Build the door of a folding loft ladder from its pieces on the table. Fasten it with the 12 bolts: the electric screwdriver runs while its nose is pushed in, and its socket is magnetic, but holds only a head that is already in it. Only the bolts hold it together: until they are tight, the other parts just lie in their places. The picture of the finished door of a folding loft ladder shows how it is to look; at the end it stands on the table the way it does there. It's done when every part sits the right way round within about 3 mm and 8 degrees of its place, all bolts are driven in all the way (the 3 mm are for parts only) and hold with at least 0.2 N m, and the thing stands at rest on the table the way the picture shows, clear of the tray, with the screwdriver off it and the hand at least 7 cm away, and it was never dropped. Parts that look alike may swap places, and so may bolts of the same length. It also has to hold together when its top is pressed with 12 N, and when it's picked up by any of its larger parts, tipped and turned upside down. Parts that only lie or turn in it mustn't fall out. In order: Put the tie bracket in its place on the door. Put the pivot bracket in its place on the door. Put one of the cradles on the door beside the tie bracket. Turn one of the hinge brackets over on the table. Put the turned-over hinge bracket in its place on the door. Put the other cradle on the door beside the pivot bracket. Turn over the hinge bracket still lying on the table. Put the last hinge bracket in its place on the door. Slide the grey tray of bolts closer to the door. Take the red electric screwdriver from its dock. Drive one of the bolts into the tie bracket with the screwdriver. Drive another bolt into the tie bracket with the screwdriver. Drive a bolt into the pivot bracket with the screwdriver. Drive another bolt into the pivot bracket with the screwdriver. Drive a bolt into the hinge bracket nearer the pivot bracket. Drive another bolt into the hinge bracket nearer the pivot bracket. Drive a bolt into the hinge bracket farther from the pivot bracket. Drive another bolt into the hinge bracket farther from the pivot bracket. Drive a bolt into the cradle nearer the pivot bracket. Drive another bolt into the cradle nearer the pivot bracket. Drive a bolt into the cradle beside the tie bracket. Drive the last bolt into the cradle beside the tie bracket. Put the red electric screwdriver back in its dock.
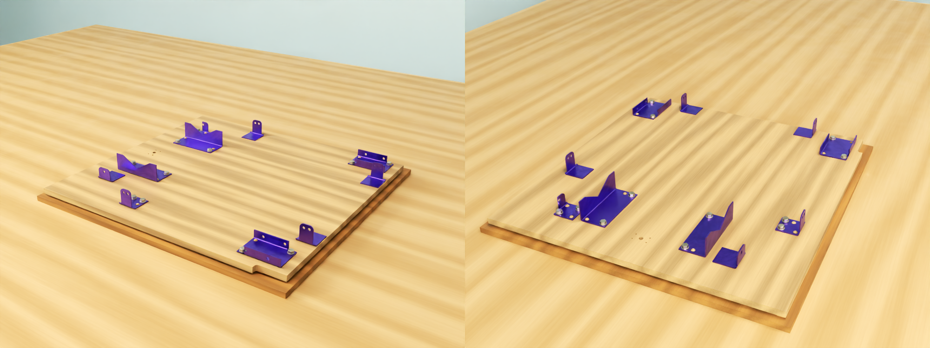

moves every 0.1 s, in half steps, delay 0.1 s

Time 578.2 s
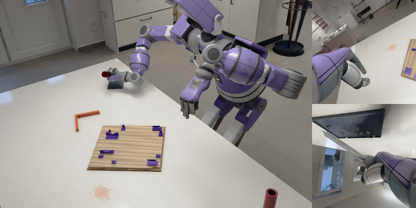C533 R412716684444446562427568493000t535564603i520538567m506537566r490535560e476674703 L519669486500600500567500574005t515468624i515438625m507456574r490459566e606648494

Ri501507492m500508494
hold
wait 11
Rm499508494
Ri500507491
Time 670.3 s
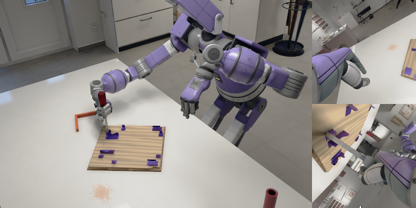C533 R418713547465506407594504465000t535564602i520538567m505538566r490535560e466704647 L519669486500600500567500574005t515468624i515438625m507456574r490459566e606647494

hold
hold
hold
hold
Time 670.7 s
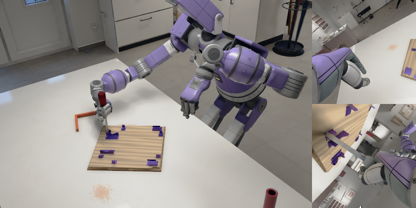C533 R418713547465506407593504465000t535564602i520538567m505538566r490535560e466704647 L519669486500600500567500574005t515468624i515438625m507456574r490459566e606647494

hold
hold
Ri501506491
hold
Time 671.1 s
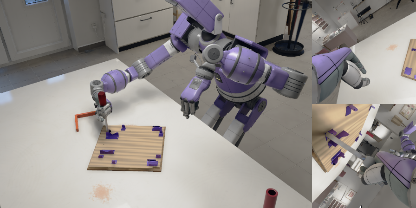C533 R418713547465506407593504465000t535564602i520538567m505538566r490535560e466704647 L519669486500600500567500574005t515468624i515438625m507456574r490459566e606647494

hold
hold
hold
hold
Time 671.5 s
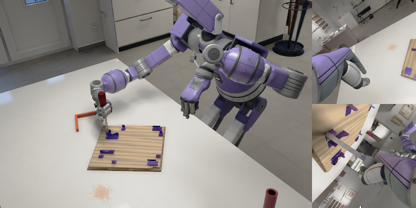C533 R418713547465506407593504465000t535564602i520538567m505538566r490535560e466704647 L519669486500600500567500574005t515468624i515438625m507456574r490459566e606647494

hold
hold
hold
hold
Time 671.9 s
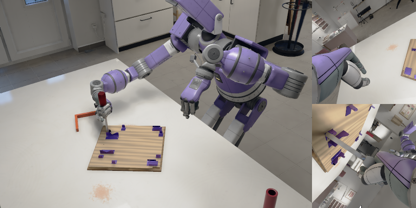C533 R418713547465506407593504465000t535564602i520538567m505538566r490535560e466704647 L519669486500600500567500574005t515468624i515438625m507456574r490459566e606647494

hold
hold
Rm500508493
R500510502
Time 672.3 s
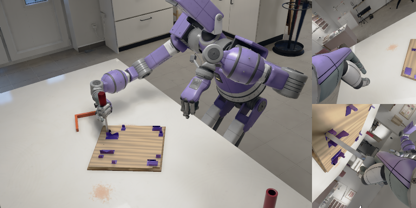C533 R418713547465506407593504465000t535564602i520538567m505538566r490535560e466704647 L519669486500600500567500574005t515468624i515438625m507456574r490459566e606647494

R500476502
R500434502
R501428512498502500500m500508494
R499450529500506502500
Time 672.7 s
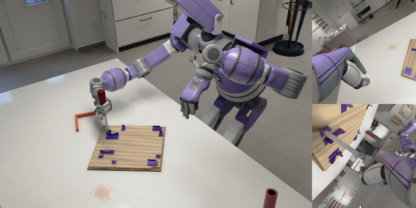C533 R418708547464506407593504465000t535564602i520538567m505537566r490535560e465702649 L519669486500600500567500574005t515468624i515438625m507456574r490459566e606647494

R499476556504512501500
R496480581505516503500
R495480602507520504500
R495482612507522504500
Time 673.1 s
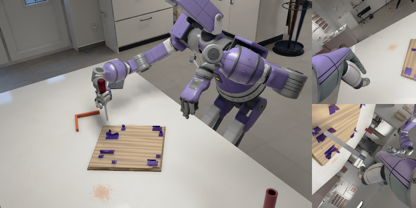C533 R417700557457507410590506457000t535564602i520538567m506537566r490535560e466701662 L519669486500600500567500574005t515468624i515438625m507456574r490459566e606647494

R495486610507522504500
R492492609509522504500
R489494611511524504500
R489498611509524504500
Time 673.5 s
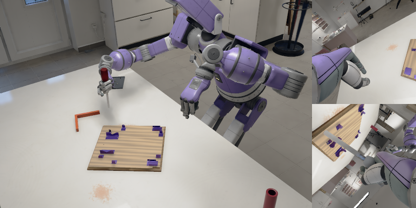C533 R415697581442510419582512444000t535564602i520538567m506537566r490535560e472695686 L519669486500600500567500574005t515468624i515438625m507456574r490459566e606647494

R490502609509522504500
R493506604509520502500
R493506596509520502500i500507492e544432566
R493508586509518502500e542456550
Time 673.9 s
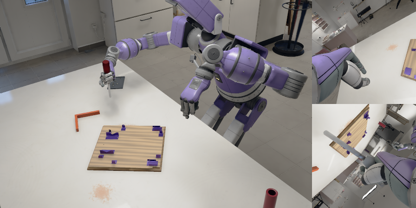C533 R413697605430513430571518432000t535564602i520538567m506537566r490535560e482684705 L519669486500600500567500574005t515468624i515438625m507456574r490459566e606647494

R491508578508516500500e545496535
R489512587508520500500
R487514602508522500500
R486518610510524500500
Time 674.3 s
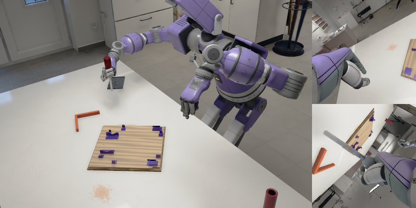C533 R411699622421516440562523425000t535564602i520538567m506537566r490535560e492681713 L519669486500600500567500574005t515468624i515438625m507456574r490459566e606648494

R485524612510524500500
R483528611510524500500
R482528609510524500500
R483530613510526498500
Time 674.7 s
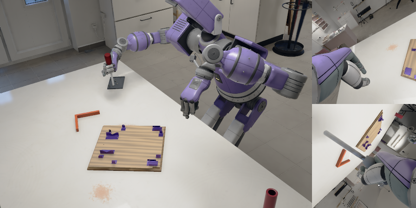C533 R408704645413518454549529418000t535564602i520538567m506537566r490535560e503685717 L519669486499600500567500574005t515468624i515438625m507456574r490459566e606647494

R485534612510524498500
R485536604510522498500
R489536593508520498500
R492534574505516497500
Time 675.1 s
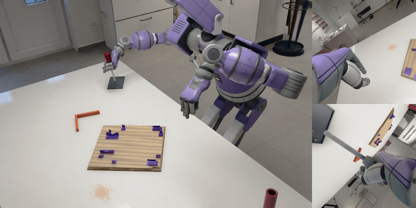C533 R404710668407521470536534413000t535564602i520538567m506538566r490535560e511688719 L519669486500600500567500574005t515468624i515438625m507456574r490459566e606647494

R495530548503512497500
R496522528503508497500
R499514513i501506491m499508495
hold
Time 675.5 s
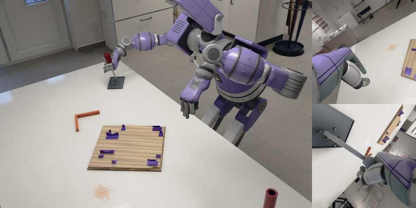C533 R403716679405522479528537411000t535564602i520538567m506538566r490535560e513690719 L519669486500600500567500574005t515468624i515438625m507456574r490459566e606647494

Rr499509495
hold
Rm500508494
Rr499509494
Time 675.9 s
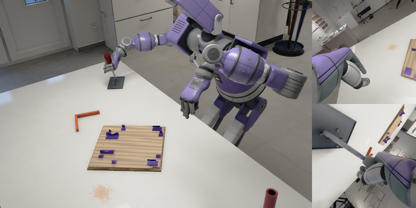C533 R403717680405523479528537411000t535564602i520538567m505538566r490536560e513690719 L519669486500600500567500574005t515468624i515438625m507456574r490459566e606647494

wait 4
Rm501508494
hold
hold
Rr499509493
hold
Ri501507492
hold
Rm499508494
hold
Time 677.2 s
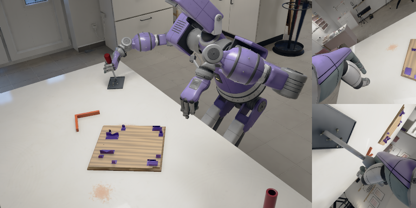C533 R403717680405523479528537411000t535564602i520538567m505538566r490535560e513690719 L519669486500600500567500574005t515468624i515438625m507456574r490459566e606647494

hold
hold
hold
hold
hold
Rm500508494
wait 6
R500500500498500499500
R503498505494500501500i500506491
R507494511491500504500r500509494
R510490516485500508500
R513490520481500508500
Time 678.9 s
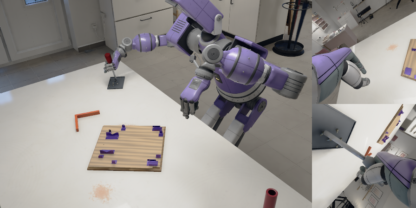C533 R403717681404520479527534410000t535564602i520538567m505538566r490535560e515692718 L519669486500600500567500574005t515468624i515438625m507456574r490459566e606647494

R513490522480500511500
R511490520480500511500r499509494
R511490522478500511500
R511488520478500511500
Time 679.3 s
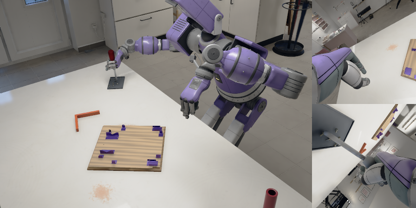C533 R406714685403510476525523406000t535564602i520538567m505538566r491535560e518699715 L519669486500600500567500574005t515468624i515438625m507456574r490459566e606647494

R509488521480500511500
R508490519483502508500i501507492
R507498513487500505500
R503504505
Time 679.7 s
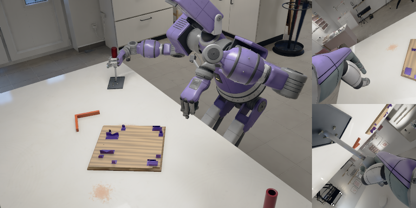C533 R408712689403499476524511403000t535564602i520538567m505538566r491535560e520706711 L519669486500600500567500574005t515468624i515438625m507456574r490459566e606647494

R500508502498500500500
R500508502m501508495
R504508509
R508506517r499509494
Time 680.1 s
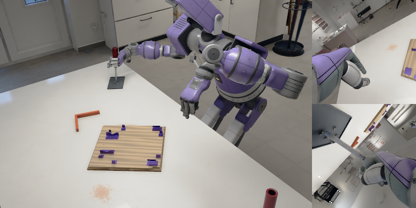C533 R408713690403496476524508403000t535564602i520538567m506538566r491535560e520707710 L519669486500600500567500574005t515468624i515438625m507456574r490459566e606647494

R512506524500498500500m500508494
R513504528500496500500
R509504529501496498500
R505506530501496498500
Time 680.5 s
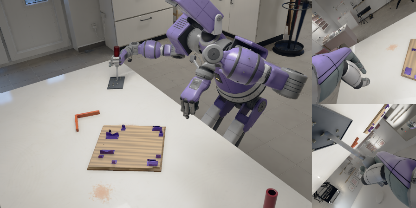C533 R410713695403496475525508404000t535564602i520539567m506538566r491535560e520706710 L519669486500600500567500574005t515468624i515438625m507456574r490459566e606647494

R496506528502496500500
R487504525502496500500m499508494
R482504521500496500500
R477504518500496500500i500506491
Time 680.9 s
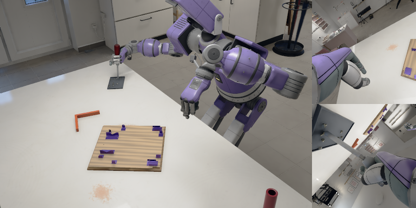C533 R410713700404497472528508404000t535564602i520539567m506538566r490535560e516704712 L519669486500600500567500574005t515468624i515438625m507456574r490459566e606647494

R475506514
R474506512502498500500
R476506510502498500500
R479504507r499509494
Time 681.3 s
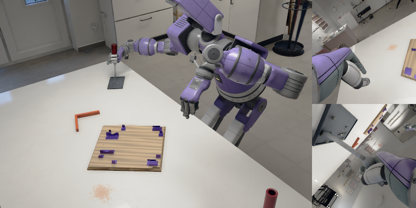C533 R405713703405497470530508405000t535564602i520538567m505538566r490536560e509701711 L519669486500600500567500574005t515468624i515438625m507456574r490459566e606647494

R482506504
R484504502i501506491
R486504501
R490504500
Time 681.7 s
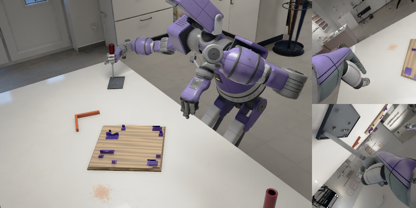C533 R401713703405497469531508405000t535564602i520538567m505538566r490535560e503699710 L519669486500600500567500574005t515468624i515438625m507456574r490459566e606647494

R494502499
R498500500500500502500m501508494
R506496499503496503500
R515492492506490507500
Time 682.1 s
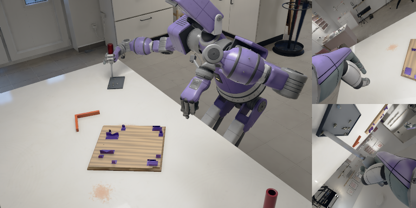C533 R400713703405498469531508405000t535564602i520538566m505538566r490535560e502698710 L519669486500600500567500574005t515468624i515438625m507456574r490459566e606647494

R529492483512478518500
R545496471518466527500
R552500467523458530500
R554502467526456531500
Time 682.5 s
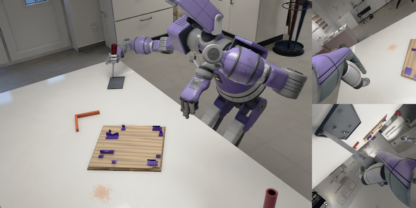C533 R406711699411490455542520412000t535564602i520538566m506538566r490535560e503698711 L519669486500600500567500574005t515468624i515438625m507456574r490459566e606647494

R554510467530454530500i501507492m499508494
R552518467533456529500
R550524470537458526500
R549524474537462526500
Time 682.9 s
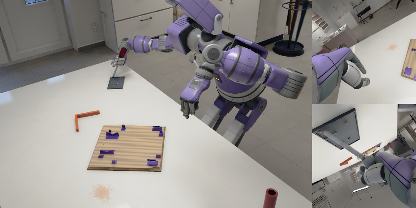C533 R418714692433484428559548435000t535564602i520538567m505538566r490535560e502696712 L519669486500600500567500574005t515468624i515438625m507456574r490459566e606647494

R538520479531470519500
R527518485525478513500
R518516490520486508500
R512514491516490507500
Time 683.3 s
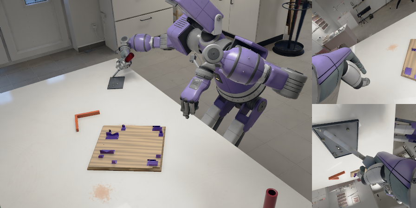C533 R427719686452493412561569461000t535564602i520538567m505538566r490536560e504694714 L519669486500600500567500574005t515468624i515438625m507456574r490459566e606647494

R513512493516492507500
R511512493516492507500
R511514493515492505500
R511514493515492505500
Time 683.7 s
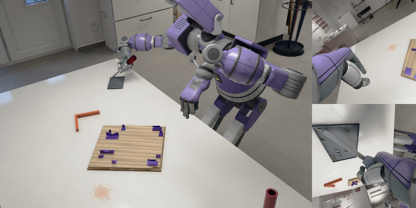C533 R430722685458501409559576473000t535564602i520538567m505538566r490536560e507693715 L519669486500600500567500574005t515468624i515438625m507456574r490459566e606647494

R513512493516494507500
R513512493516494507500m500508494
R513512493515492505500
R511512493515492505500
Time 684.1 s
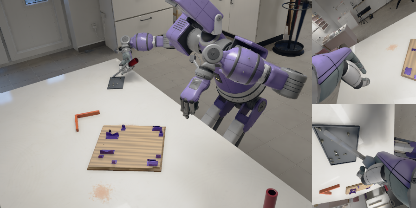C533 R433725683463508408556581485000t535564602i520538567m505538566r490536560e509693716 L519669486500600500567500574005t515468624i515438625m507456574r490459566e606647494

R511514495516492507500
R513512495514492507500
R511510495513494505500
R507508496511496504500
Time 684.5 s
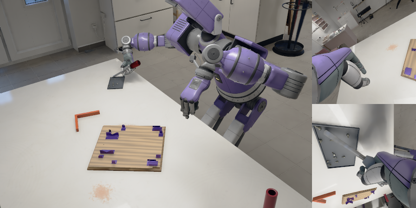C533 R435728682468516407553585496000t535564602i520538567m505538566r490536560e512693717 L519669486500600500567500574005t515468624i515438625m507456574r490459566e606647494

R505504497
hold
R500500500502498500500i500506491
R500500500
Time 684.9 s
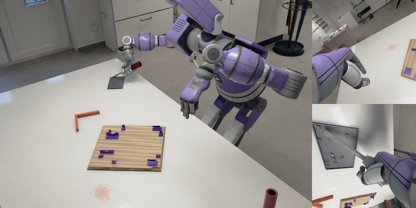C533 R437730681469520407551586501000t535564602i520538567m505538566r490536560e513693717 L519669486500600500567500574005t515468624i515438625m507456574r490459566e606647494

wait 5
Rm501508494
hold
hold
hold
hold
Rm500508494
Rr500509493
Rm499508494
Ri501507492
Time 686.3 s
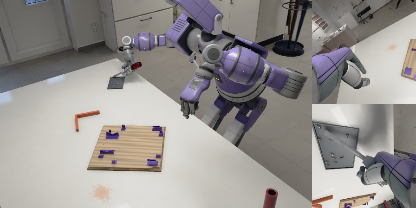C533 R437730681470520407551586502000t535564602i520538567m506538566r491535560e513692717 L519669486500600500567500574005t515468624i515438625m507456574r490459566e606647494

hold
hold
hold
Rr499509494
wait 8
Ri501506491
hold
Rr499509494
hold
R500500500
R499506502503500503500
R499510502503500505500
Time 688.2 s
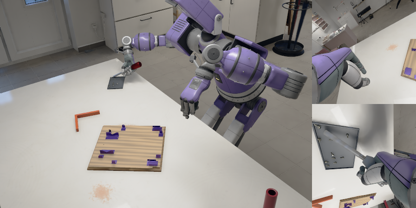C533 R437730681470520407551586502000t535564602i520538567m505538566r490536560e513692717 L519669486500600500567500574005t515468624i515438625m507456574r490459566e606647494

R497512503
R497512503502500501500
R497508505
R499506504r498509493
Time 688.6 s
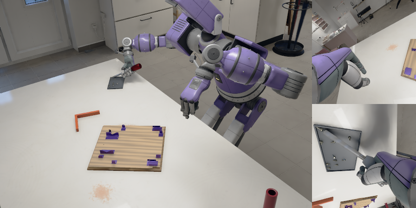C533 R436733682469520407548588503000t535564602i520538567m505538566r490536560e513693717 L519669486500600500567500574005t515468624i515438625m507456574r490459566e606647494

R499504504m500508495
R499504504
hold
R497502505i500507492r500508494
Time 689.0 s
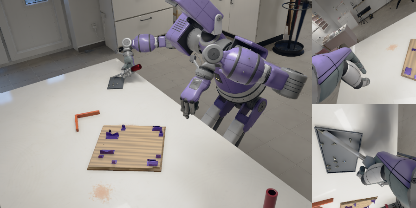C533 R436734683470520407548588503000t535564602i520538567m505538566r490536560e513693717 L519669486500600500567500574005t515468624i515438625m507456574r490459566e606647494

R497502503m501508494
R497500503498502499500
R497498503492506500500
R495496505484512504500
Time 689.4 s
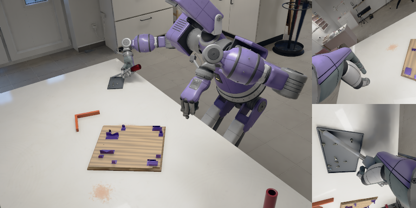C533 R435733683469519407547588502000t535564602i520538567m506538566r490536560e512693717 L519669486500600500567500574005t515468624i515438625m507456574r490459566e606647494

R494492508475516508500m500508494
R492490508467520510500
R492488508463522511500
R494488510461524511500
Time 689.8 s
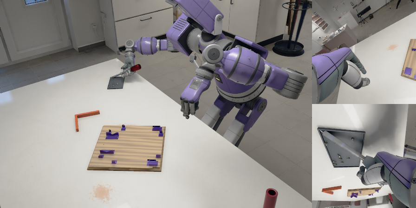C533 R433730684459499409539590481000t535564602i520538567m506538566r490536560e515698715 L519669486500600500567500574005t515468624i515438625m507456574r490459566e606647494

R497488513461524511500r500509493
R499488515461524511500i501507491
R499490515461524511500r500508494
R497490515460524511500
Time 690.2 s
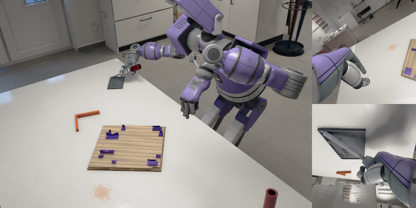C533 R432726686447471420525584453000t535564602i520538567m506538566r491536559e520707710 L519669486500600500567500574005t515468624i515438625m507456574r490459566e606647494

R495490515461524511500
R497490513465522508500
R500494510476516503500m499508494
R503498505
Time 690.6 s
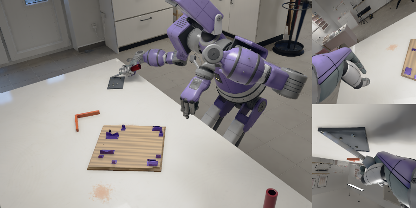C533 R431723689441448438510571430000t535564602i520538567m506538566r491536560e523715703 L519669486500600500567500574005t515468624i515438625m507456574r490459566e606647494

R504502501505498495500
R506508499518490490500i501506491r499508494
R509516494537480481500m500508494e491464531
R510522491552472476500
